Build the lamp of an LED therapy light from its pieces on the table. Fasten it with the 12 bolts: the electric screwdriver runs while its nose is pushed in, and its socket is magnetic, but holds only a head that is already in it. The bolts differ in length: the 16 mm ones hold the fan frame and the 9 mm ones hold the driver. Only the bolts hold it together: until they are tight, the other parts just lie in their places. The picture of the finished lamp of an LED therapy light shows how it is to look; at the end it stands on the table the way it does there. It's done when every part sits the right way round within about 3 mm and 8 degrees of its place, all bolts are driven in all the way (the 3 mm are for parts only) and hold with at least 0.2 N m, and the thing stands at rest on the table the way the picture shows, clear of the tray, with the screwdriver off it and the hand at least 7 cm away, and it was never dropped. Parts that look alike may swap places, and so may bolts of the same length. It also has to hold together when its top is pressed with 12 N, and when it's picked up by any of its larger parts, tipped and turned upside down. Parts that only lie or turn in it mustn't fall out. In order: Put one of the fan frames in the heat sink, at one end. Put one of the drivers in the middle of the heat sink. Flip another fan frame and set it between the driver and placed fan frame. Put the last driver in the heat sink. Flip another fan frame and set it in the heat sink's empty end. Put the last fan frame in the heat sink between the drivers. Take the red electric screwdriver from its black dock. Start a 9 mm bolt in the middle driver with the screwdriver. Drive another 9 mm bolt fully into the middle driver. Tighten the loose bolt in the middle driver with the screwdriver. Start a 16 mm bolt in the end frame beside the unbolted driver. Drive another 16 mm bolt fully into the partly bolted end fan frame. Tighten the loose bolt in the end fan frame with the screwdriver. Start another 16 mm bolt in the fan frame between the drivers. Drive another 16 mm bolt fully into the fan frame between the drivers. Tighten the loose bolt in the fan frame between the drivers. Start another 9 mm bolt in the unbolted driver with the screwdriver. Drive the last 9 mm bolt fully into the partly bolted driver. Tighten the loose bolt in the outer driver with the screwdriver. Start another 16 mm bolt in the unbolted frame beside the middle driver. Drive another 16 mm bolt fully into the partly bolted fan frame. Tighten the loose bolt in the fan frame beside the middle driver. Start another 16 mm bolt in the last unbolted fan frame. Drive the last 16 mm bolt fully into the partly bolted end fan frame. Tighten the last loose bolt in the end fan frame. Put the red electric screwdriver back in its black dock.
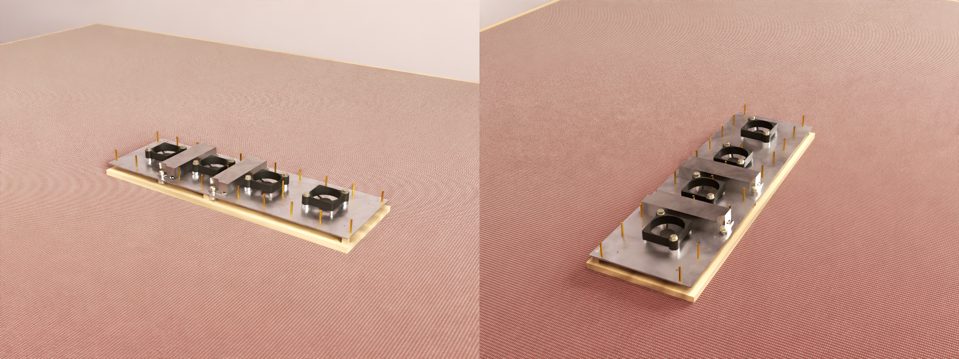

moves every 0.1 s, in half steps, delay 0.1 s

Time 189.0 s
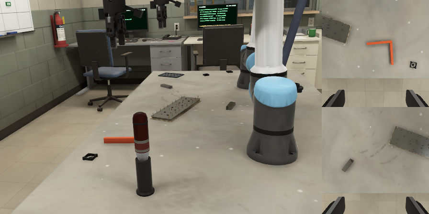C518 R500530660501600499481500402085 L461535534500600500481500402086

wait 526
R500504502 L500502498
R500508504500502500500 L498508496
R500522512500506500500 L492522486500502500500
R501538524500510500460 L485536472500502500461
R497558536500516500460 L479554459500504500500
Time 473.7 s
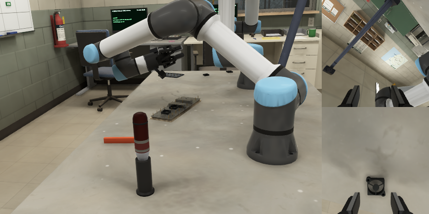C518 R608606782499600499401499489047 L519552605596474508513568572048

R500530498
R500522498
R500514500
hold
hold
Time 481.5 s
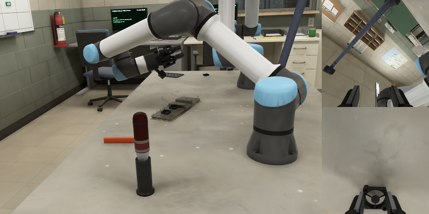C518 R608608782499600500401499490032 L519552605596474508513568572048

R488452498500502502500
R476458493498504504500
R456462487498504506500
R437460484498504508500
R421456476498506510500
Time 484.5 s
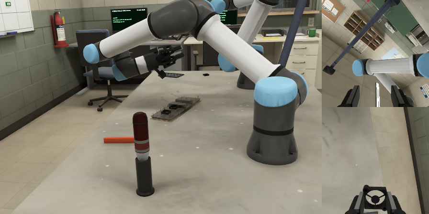C518 R517546714438579495425443533032 L519552605596474508513568572048

R480486435492506514500
R484486434492506514500
R486488434492504514500
R488492430492504514500
R490496430492506514500
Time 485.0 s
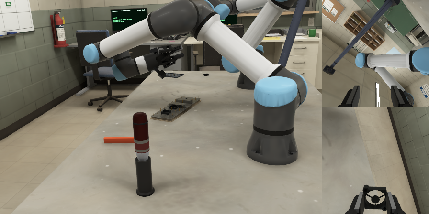C518 R512542696429570494434437541032 L519552605596474508513568572048

R492494430492506514500
R496496430492504514500
R502496424492504514500
R506498422492504514500
R508498420492504514500
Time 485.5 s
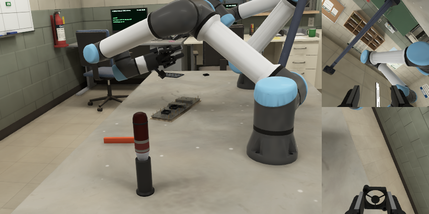C518 R512541676420560494445432549032 L519552605596474508513568572048

R510500420492504514500
R512502422492504512500
R516504420492504512500
R520502421492504514500
R524504419490504514500
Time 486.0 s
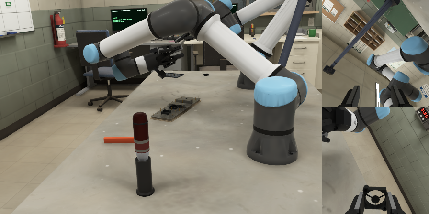C518 R516541652413548493457430556032 L519552605596474508513568572048

R526506419490504512500
R528510415492504512500
R527510413492504514500
R531512413492502514500
R535514411492502512500
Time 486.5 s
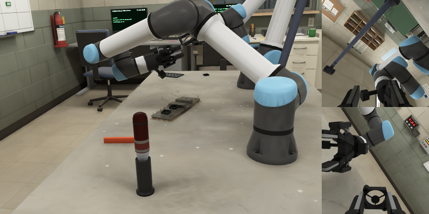C518 R525543629407536493468430564032 L519552605596474508513568572048

R534516417492502512500
R530516425494502510500
R524514437494502508500
R521512449496500508500
R515510462498500506500
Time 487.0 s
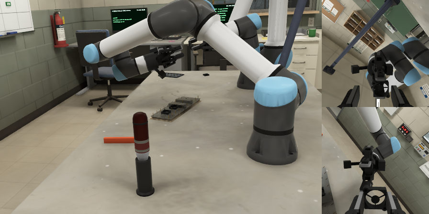C518 R533546612404528493475432568032 L519552605596474508513568572048

R509508474498500504500
R504506486
hold
hold
R500502500
hold
